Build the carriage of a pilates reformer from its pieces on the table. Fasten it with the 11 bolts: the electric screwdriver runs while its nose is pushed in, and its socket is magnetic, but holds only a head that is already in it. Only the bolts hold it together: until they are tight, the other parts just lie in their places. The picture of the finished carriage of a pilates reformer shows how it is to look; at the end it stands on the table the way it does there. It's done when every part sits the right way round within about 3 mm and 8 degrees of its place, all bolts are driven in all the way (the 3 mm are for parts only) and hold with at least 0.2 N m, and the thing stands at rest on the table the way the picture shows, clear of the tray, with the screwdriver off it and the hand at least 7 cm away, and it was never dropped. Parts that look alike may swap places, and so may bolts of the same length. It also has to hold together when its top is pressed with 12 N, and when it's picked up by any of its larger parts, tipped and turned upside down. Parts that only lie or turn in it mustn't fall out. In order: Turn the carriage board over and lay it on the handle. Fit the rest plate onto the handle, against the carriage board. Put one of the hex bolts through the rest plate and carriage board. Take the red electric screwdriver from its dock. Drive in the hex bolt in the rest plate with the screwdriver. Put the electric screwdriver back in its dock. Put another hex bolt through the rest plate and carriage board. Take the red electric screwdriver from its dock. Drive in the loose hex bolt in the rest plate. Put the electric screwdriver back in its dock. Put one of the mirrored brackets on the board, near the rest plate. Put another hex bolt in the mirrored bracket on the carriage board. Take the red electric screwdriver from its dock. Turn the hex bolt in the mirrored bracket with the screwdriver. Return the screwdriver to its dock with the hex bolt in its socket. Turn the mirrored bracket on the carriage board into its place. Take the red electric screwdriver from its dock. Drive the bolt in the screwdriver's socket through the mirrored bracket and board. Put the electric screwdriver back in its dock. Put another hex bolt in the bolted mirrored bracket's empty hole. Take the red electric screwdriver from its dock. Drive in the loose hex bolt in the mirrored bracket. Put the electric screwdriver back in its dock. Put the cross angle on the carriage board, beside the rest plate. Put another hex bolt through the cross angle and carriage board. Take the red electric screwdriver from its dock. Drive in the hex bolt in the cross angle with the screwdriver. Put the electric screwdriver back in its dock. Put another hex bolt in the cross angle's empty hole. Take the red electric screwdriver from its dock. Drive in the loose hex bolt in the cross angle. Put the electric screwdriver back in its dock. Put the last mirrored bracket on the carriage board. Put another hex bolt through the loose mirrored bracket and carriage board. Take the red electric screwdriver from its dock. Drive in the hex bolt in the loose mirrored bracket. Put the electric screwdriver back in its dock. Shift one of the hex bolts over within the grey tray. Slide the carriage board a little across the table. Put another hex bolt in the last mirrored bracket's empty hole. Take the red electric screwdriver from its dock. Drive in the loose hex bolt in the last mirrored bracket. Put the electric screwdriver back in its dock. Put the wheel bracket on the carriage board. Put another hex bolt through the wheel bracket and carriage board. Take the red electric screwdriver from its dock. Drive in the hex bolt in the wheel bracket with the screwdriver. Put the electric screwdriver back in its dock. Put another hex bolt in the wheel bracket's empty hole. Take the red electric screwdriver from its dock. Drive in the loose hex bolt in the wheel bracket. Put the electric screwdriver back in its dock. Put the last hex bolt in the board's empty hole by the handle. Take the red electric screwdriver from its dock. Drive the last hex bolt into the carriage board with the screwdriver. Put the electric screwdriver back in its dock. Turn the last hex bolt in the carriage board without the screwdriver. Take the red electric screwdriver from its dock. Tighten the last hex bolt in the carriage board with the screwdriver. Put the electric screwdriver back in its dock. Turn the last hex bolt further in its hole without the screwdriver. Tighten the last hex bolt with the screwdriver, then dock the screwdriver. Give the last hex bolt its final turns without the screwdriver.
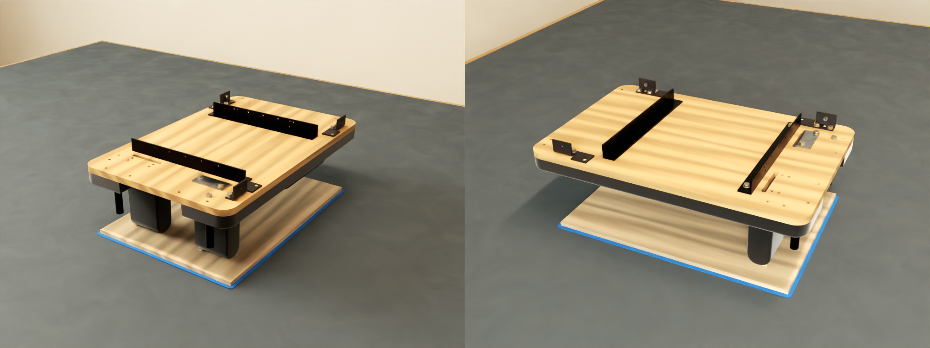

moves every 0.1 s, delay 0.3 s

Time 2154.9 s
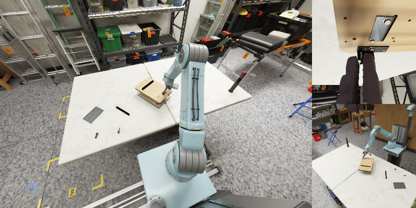C552 R533662424514590542406499534007e540553354

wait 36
R500500500500500499500
R500500500499500497500
R500500500499500497500
hold
R500500500500500499500
Re504501500
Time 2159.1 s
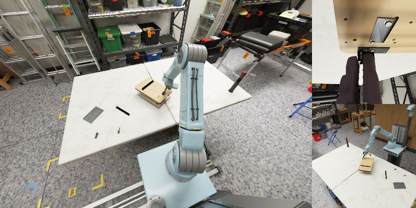C552 R533662424516590541406501534007e539553354

hold
hold
hold
hold
hold
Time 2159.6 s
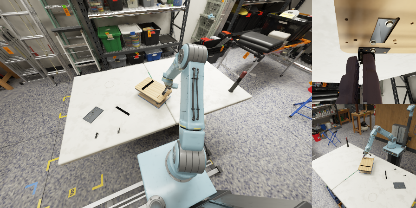C552 R533662424517589541406503534007e540554354

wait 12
R500502500
R500505500
R500506500e500507500
R500506500
R500504500
hold
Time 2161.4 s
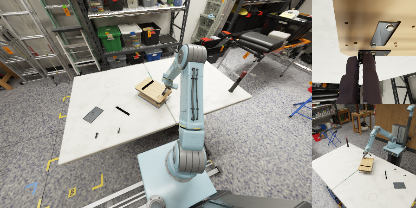C552 R534663424517589541406503534007e539554355

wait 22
R500501500
hold
R500501500
hold
hold
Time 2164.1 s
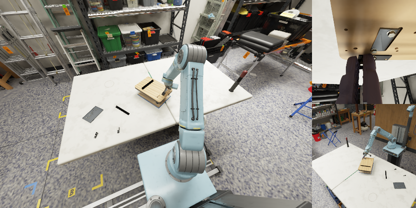C552 R533663424517589541406503534007e539554355

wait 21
R500501500
hold
hold
hold
hold
hold
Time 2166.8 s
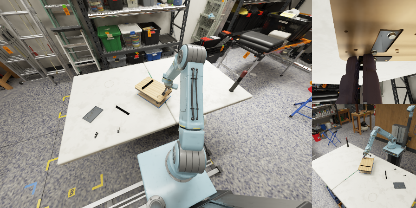C552 R534664424518589541406503534007e539554355

hold
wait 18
R500500500
R500496500
R500493500e501493500
R500493500
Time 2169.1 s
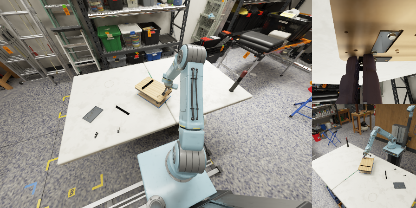C552 R533664424517589541406503534007e539554355

hold
hold
hold
hold
hold
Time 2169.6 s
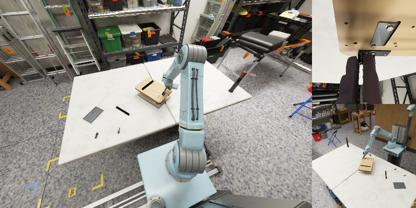C552 R533663424517589541406503534007e539554355

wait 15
R500500500498500502500
R500500500496500504500
R501500501496500504500
hold
hold
hold
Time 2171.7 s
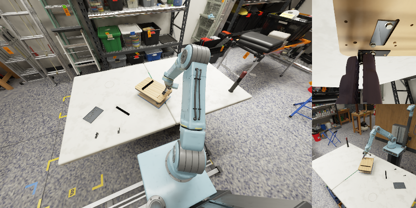C552 R534663424514591538406500534007e543555355

hold
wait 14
R500500499501500498500
R499500498503500493500
R498500499503500493500
R498500500502500496500
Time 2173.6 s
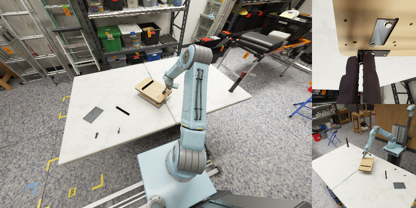C552 R534663425514592537406500534007e545555355

R501500500
hold
hold
hold
hold
